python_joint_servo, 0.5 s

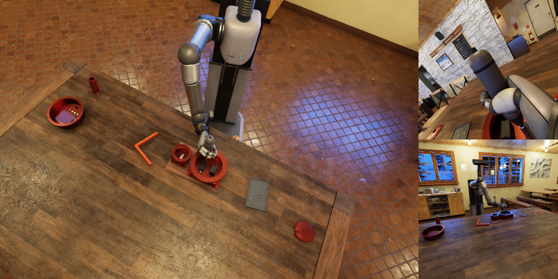R joints 109 9 13 100 -25 69 75, 598 -28 165, 51 85 -14, 86 -51 1, 0, tips 14 39 101, 18 46 104, 4 47 103, -10 46 102. Torso joints 772. Base. Camera 1151 -87 1168, -52 2 -85, -13 99 10
arm.servo_j([1.907, 0.157, 0.225, 1.742, -0.436, 1.200, 1.308])
arm.gripper.move(0.000)
arm.move_thumb(0.014, 0.039, 0.101)
arm.move_index(0.018, 0.046, 0.104)
arm.move_middle(0.004, 0.047, 0.103)
arm.move_ring(-0.010, 0.046, 0.102)
torso.move(0.772)
base.move(0.000, 0.000, 0.000)

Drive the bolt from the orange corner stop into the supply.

arm.servo_j([1.898, 0.156, 0.224, 1.737, -0.438, 1.203, 1.308])
arm.move_thumb(0.019, 0.060, 0.091)
arm.move_index(0.017, 0.030, 0.096)
arm.move_middle(0.004, 0.042, 0.101)
